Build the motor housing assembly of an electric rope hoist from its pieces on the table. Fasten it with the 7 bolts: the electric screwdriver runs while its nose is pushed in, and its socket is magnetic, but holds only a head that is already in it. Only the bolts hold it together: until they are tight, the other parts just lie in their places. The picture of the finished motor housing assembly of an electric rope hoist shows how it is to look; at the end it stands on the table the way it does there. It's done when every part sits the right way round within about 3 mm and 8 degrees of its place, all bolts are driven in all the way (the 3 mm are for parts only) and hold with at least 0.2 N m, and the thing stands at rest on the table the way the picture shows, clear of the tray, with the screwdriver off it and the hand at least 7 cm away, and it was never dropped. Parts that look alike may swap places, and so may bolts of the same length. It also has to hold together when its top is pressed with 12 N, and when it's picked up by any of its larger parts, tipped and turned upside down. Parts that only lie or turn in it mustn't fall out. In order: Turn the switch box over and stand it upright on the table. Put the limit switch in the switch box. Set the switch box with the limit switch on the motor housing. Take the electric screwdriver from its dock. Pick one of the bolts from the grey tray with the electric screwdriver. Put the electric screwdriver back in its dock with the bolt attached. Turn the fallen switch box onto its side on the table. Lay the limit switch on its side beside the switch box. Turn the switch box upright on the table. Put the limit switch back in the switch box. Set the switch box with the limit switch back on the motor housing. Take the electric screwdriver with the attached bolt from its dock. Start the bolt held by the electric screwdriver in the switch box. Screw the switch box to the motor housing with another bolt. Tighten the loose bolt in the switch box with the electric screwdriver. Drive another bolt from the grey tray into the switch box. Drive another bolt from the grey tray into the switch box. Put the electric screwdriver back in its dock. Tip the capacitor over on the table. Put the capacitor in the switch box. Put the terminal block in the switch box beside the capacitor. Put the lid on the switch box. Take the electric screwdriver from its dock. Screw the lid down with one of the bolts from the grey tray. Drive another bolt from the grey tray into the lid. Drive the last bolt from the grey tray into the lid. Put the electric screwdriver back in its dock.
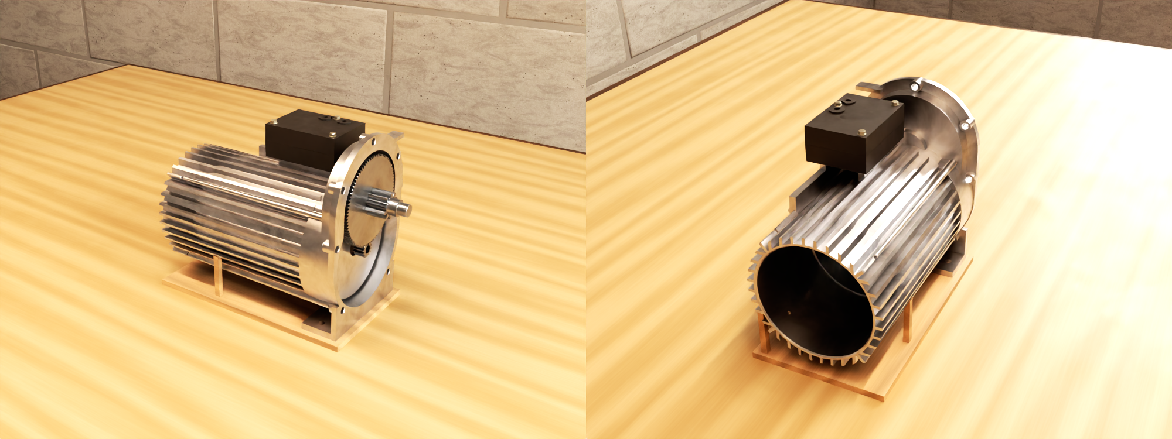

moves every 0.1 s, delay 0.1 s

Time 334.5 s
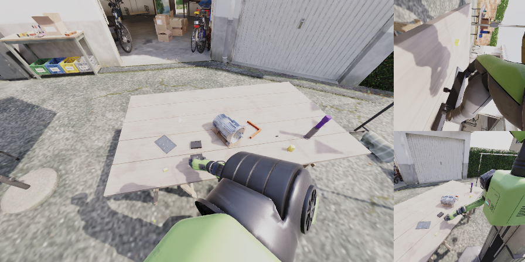C550 R499687347484558580402498482051t514502624i515590625m506545563r489543556e577618275 E452550

hold
hold
hold
hold
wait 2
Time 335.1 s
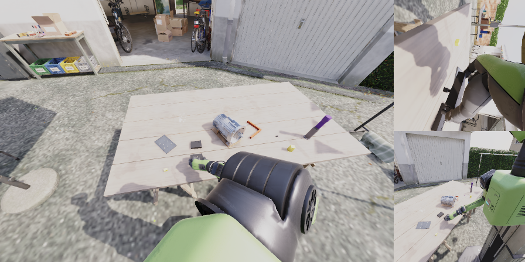C550 R499687347484558580402498482051t515502625i515590625m506545563r489543556e577618275 E452550

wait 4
Rt500509500
hold
R503497503499500502500
R507493508498499504500
R510488513497498506500
R511484517496497507500
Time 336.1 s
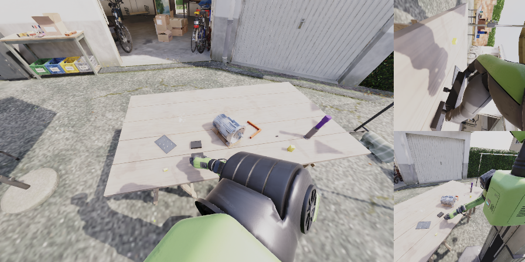C550 R501685350481559578402493481051t515502624i515590625m506545563r489543556e579616278 E452550

R510481518495496508500
R509480517494496508500
R507480515493496507500
R505479513492495506500
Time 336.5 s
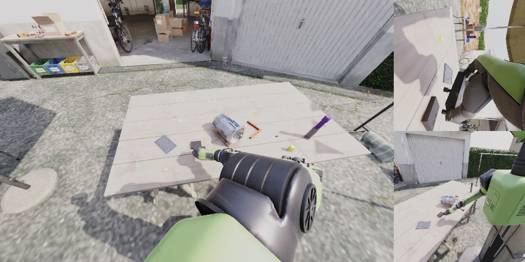C550 R504677357469563571405480476051t515502624i515590625m506545563r489543556e585607289 E452550

R504479511491494505500
R503479510490493505500
R502479509489493504500
R502478508488493503500
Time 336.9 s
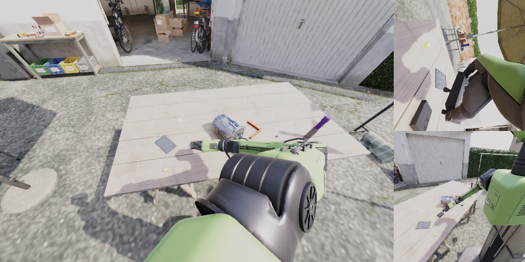C550 R506668361458570558410469471051t515502624i515590625m506545563r489543556e588595302 E452550

R501477506487493502500
R499477504487492501500
R499477503487492500500
R498477502486493499500
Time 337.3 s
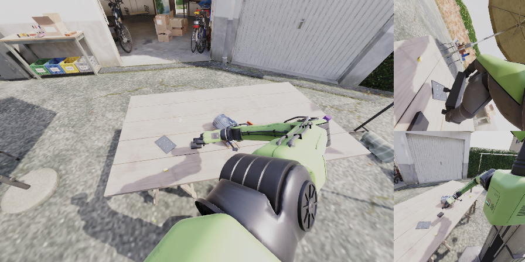C550 R506658362450578537414461468051t515502624i515590625m506545563r489543556e587581314 E452550

R497477501485493498500
R497477499485493497500
R496477498485493495500
R496477498485493494500
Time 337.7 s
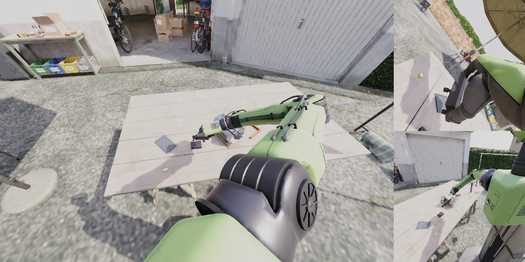C550 R505648361451586513416457468051t515502624i515590625m506545563r489543556e582568325 E452550

R496477497485494494500
R496478497485494493500
R496478496486495492500
R496479495486495491500
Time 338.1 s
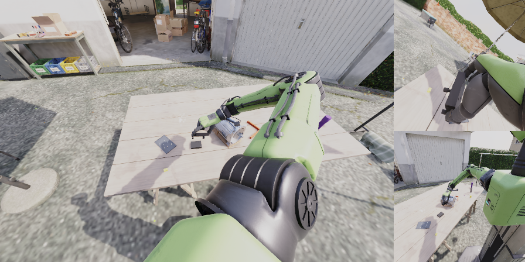C550 R504637359461591489414459470051t515502624i515590625m506545563r489543556e574555333 E452550

R496480494486495490500
R495480494487495490500
R495480494488496489500
R495480494488496488500
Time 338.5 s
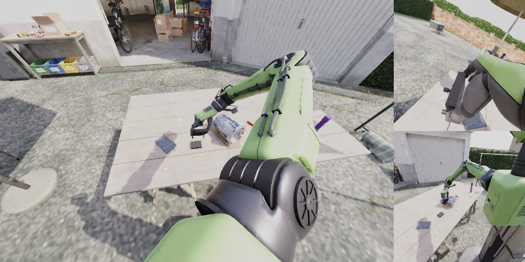C550 R503628356476592468410467471051t515502624i515590625m506545563r489543556e565545339 E452550

R495480493488496487500
R494481493488496487500
R494481494489497487500
R494481493490497487500
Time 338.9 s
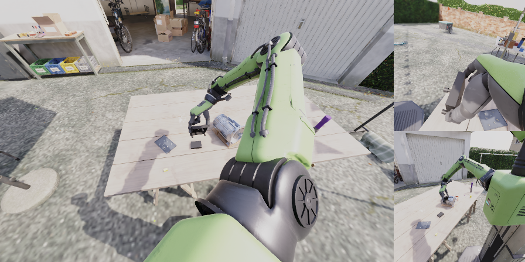C550 R501619353497587451406480471051t515502624i515590625m506545563r489543556e554536343 E452550

R494484493492498488500
R496488495494499491500
R498492497497499495500
R499497499499499498500
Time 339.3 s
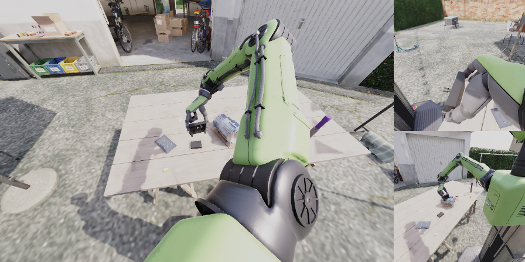C550 R500612350512580441405492470051t515502624i515590625m506545563r489543556e545531345 E452550

hold
hold
hold
R500501499
R500507499
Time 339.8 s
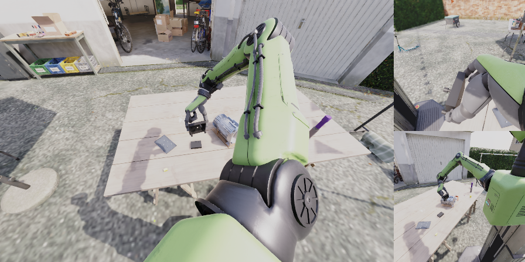C550 R499612350513580441405493469051t515502624i515590625m506545563r489543556e544530345 E452550

R500515500e500515500
R500522501e500522500
R500526501e500526500
R499527500e500528500
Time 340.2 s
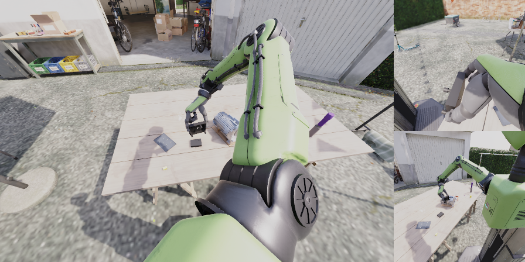C550 R500613350513580441405493469051t515502624i515590625m506545563r489543556e544529345 E452550

R499525500e500527500
R499520500e500524499
R499513501e500517499
R499505501
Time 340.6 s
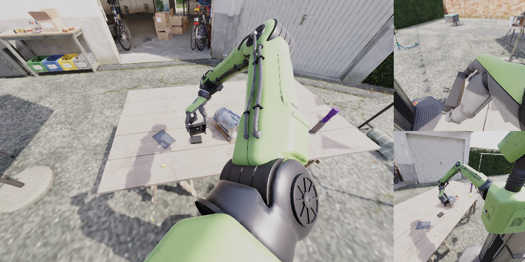C550 R500613350513580441405493469051t515502624i515590625m506545563r489543556e544529345 E452550

hold
hold
hold
hold
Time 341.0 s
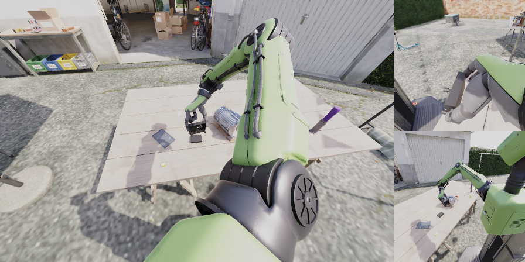C550 R500612350513580441405493469051t515502624i515590625m506545563r489543556e544530345 E452550

hold
R500504500
R500511499e500511500
R500518500e500518500
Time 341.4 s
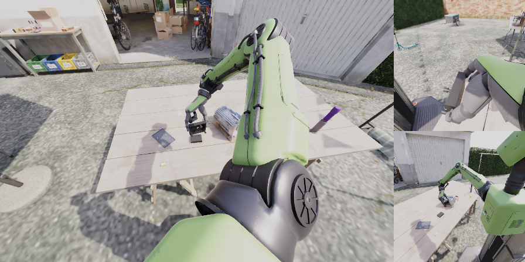C550 R500612350513580441405492469051t515502624i515590625m506545563r489543556e544529345 E452550

R499524500e500524500
R499527500e500528500
R499527500e500528500
R499523501e500527500
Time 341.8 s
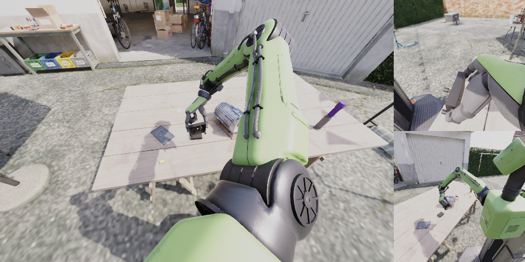C550 R500614350513580442405493469051t515502624i515590625m506545563r489543556e544529345 E452550

R499517501e500521499
R499509501
hold
hold
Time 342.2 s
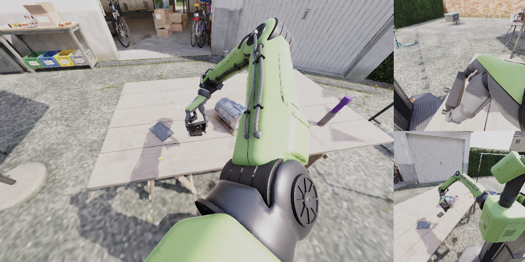C550 R500612350513580441405492469051t515502624i515590625m506545563r489543556e544530345 E452550

hold
hold
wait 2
R500505499
R500514499e500513500
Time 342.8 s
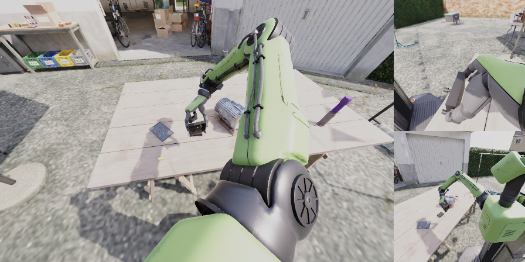C550 R500612350513580441405492469051t515502624i515590625m506545563r489543556e544530345 E452550

R500521500e500521500
R499525501e500526500
R499527501e500528500
R499526500e500528500
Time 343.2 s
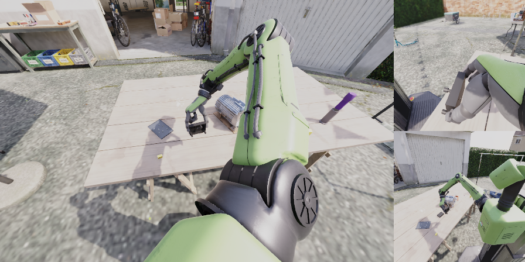C550 R500613350513580441405493469051t515502624i515590625m506545563r489543556e544530345 E452550

R499522500e501525499
R499515500e501519499
R499506501
hold
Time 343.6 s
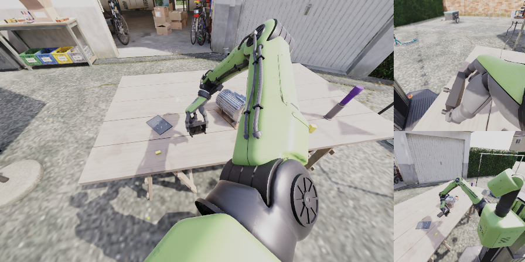C550 R500613350513580441405492469051t515502624i515590625m506545563r489543556e544530345 E452550

Rt501509501
hold
hold
hold
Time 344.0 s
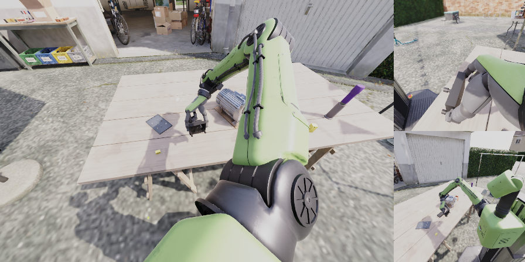C550 R500612350513580441405493469051t515502625i515590625m506545563r489543556e544530345 E452550

R500503500
R500509499
R500516500e500516500
R500523500e500522500
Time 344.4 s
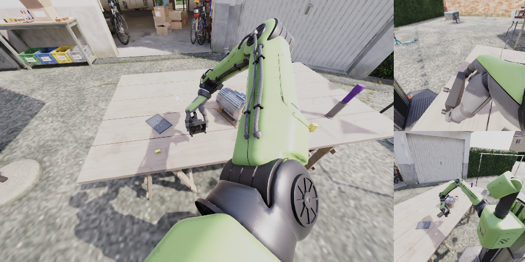C550 R500612350513580441405492469051t515502625i515590625m506545563r489543556e544530345 E452550

R499527500e500527500
R499527500e500528500
R499524501t500509500e500527500
R499519501e500523499
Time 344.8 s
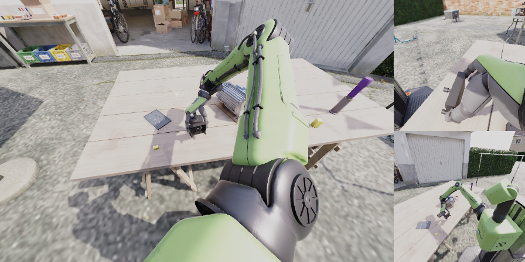C550 R500614350513580442405493469051t515502625i515590625m506545563r489543556e544531345 E452550

R499511501
R499504500
hold
hold
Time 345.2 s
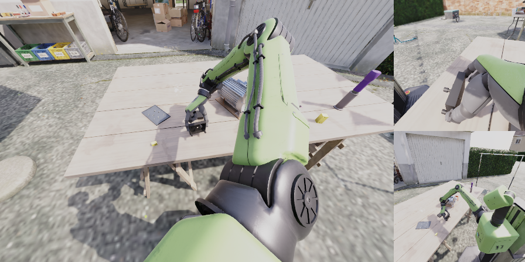C550 R499612350513580441405492469050t515502624i515590625m506545563r489543556e544530345 E452550

hold
hold
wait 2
R500499500500501499500
R499498500499501498500
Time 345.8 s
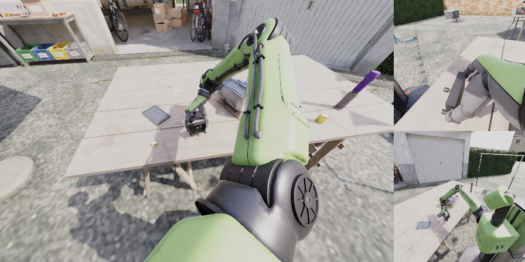C550 R500612350513580441405492469050t515502624i515590625m506545563r489543556e544530345 E452550

R499497499499501498500
hold
hold
hold
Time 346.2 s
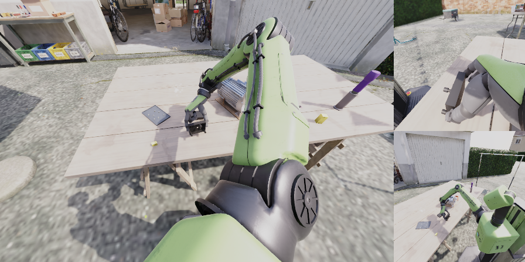C550 R499611350514579440405494471050t515502624i515590625m506545563r489543556e544530345 E452550

hold
R500501500
R500506500
R500511500e499511500
R500512500
R500507500
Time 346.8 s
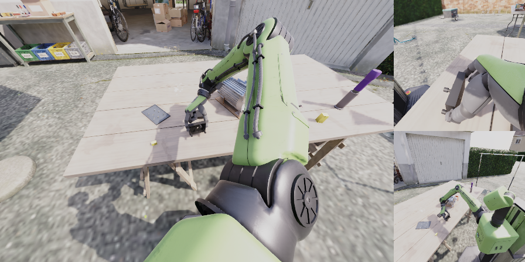C550 R499612350514579440405494471050t515502624i515590625m506545563r489543556e544530345 E452550

hold
hold
hold
hold
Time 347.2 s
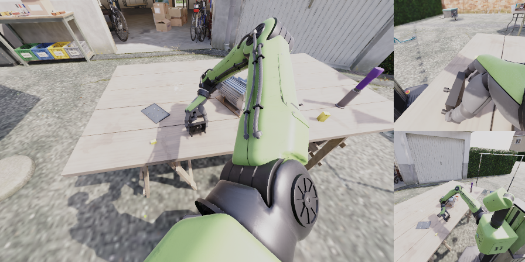C550 R499612350514579440405494471050t515502624i515590625m506545563r489543556e544530345 E452550

hold
R500501500
R500505500501500500500
R500511501502500499500
R500512501502500499500
R499510500502501500500
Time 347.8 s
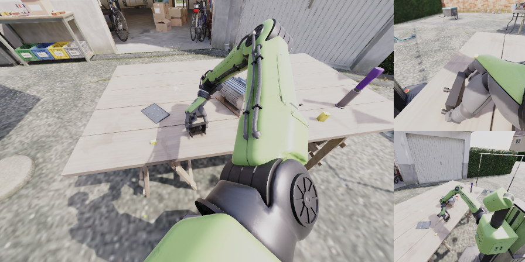C550 R500615350514580442404495471050t515502624i515590625m506545563r489543556e543531345 E452550

R499506500502501500500
hold
Rt499508500
hold
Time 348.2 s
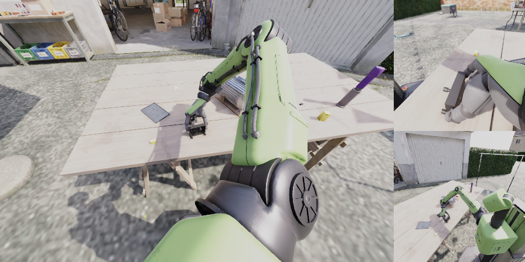C550 R499616350514581443404496471050t516502624i515590625m506545563r489543556e543531345 E452550

hold
Rt499505500i500495500
Rt500501500i500499500
Rt500499500i500501500
Rt500498500i500502500
Rt500496500i500504500
Rt500494500i500506500m500499502r500499501
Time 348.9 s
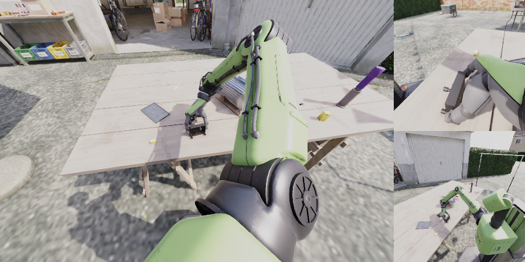C550 R499616350514581443404496471053t516500624i515592625m506545563r489543556e543531345 E452550

Rt500493500i500508500m500499505r500499505
Rm500500506r501498506
Rm500500506r501499506
Rm500499505r500499505
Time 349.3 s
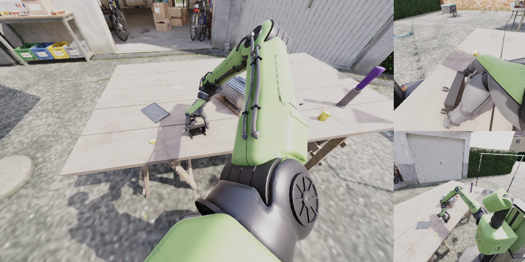C550 R499616350514581443404496471065t515492624i515601625m506544568r490541561e543531345 E452550

Rm500499504r500500503
Rr500500502
hold
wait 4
R501497499499500500500
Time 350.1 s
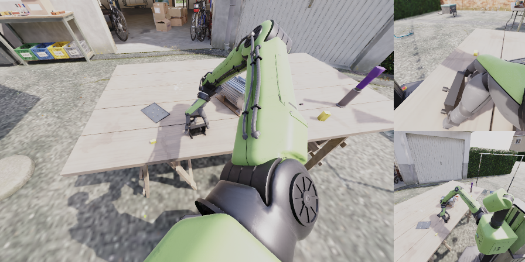C550 R499616350514581443404496471065t515492624i515601625m506543574r490540566e543531345 E452550

R501494499
R500491500498499500500
R500488500497499501500
R500486500497499501500
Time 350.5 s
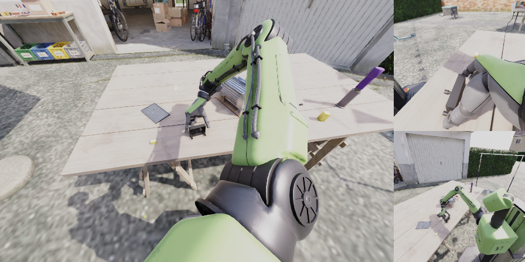C550 R500614350514580441405495470065t515492624i515601625m506543574r490540566e543530345 E452550

R500485500497499501500
R499483499497499500500
R499480500497499500500
R500486500
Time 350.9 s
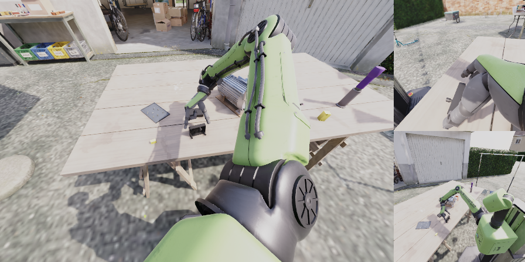C550 R499606350514577438405493470065t515492624i515601625m506543574r490540566e544529344 E452550

hold
hold
hold
hold
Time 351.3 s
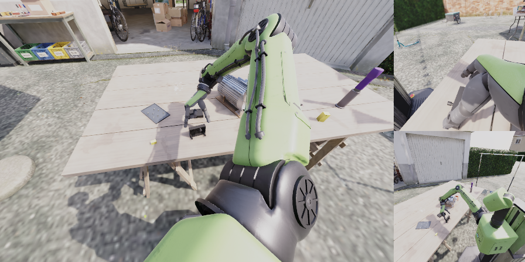C550 R499605350514576437405492469065t515492624i515601625m506543574r490540566e544528344 E452550

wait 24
R500496500
R500490500e501492499
R500482500500500500500e501483500
R500476499e501476500
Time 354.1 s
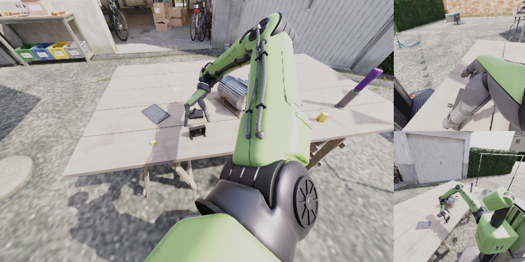C550 R499604350514576437405492469065t515492624i515601625m506543574r490540566e544529344 E452550

R500472499e501473500
R500471499e501469500
R501471499e500468501
R501474499e500469501
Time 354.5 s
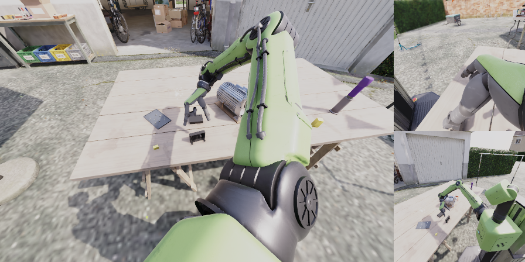C550 R499602350514576436405492469065t515492624i515601625m506543574r490540566e544528344 E452550

R501479499e500473501
R501486499e500479501
hold
hold
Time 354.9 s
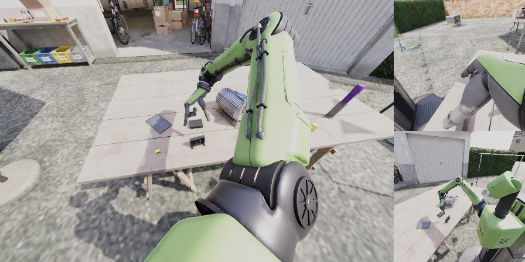C550 R499603350514576437405492469065t515492624i515601625m506543574r490540566e544528344 E452550

hold
hold
hold
hold
R500498500
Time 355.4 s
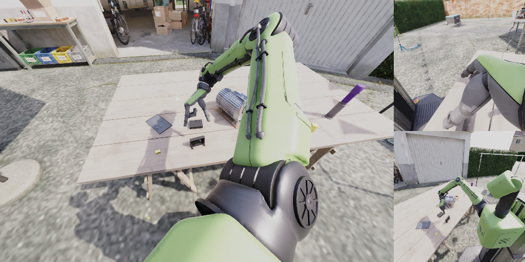C550 R499603350514576437405492469065t515492624i515601625m506543574r490540566e544528344 E452550

R500493500e501491500
R501485499e501483500
R501478498e501477500
R500474499e501474500
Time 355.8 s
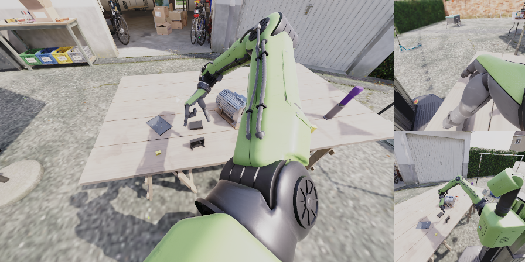C550 R499604350514576437405492469065t515492624i515601625m506543574r490540566e544528344 E452550

R500471500e500470500
R500470500e500468500
R501472499e500468501
R501477499e500471501
